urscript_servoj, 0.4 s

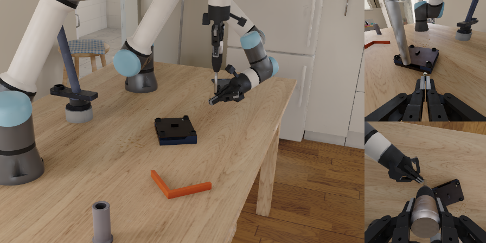R joints 43 29 62 91 90 36, 484 151 289, 1 -1 -100, 12 -99 1, 37. L joints -8 31 103 71 48 16, 479 179 88, -57 -75 -34, -79 62 -4, 2. Camera 890 -1310 658, -31 86 -39, 94 35 2
servoj([0.7442, 0.5094, 1.0743, 1.5816, 1.5758, 0.6204]) # right
rq_move(144) # right
servoj([-0.1374, 0.5376, 1.7988, 1.2349, 0.8372, 0.2781]) # left
rq_move(250) # left

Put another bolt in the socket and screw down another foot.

servoj([0.7612, 0.5312, 1.0647, 1.5898, 1.5661, 0.6217]) # right
rq_move(173) # right
servoj([-0.2058, 0.5572, 1.8296, 1.1518, 0.7586, 0.2458]) # left
rq_move(255) # left
